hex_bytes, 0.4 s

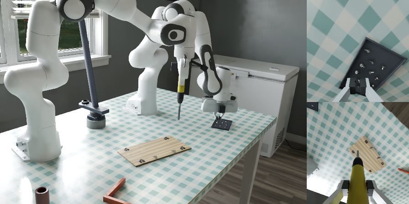R 144 324 1300, 0 100 0, -4 0 -100, 30. L 398 595 1587, 0 100 -1, 100 0 9, 8. Camera 635, 2 31 95, 100 -5 0

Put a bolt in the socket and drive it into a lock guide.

800800800800800800FFF8088BD81A800800800E3C
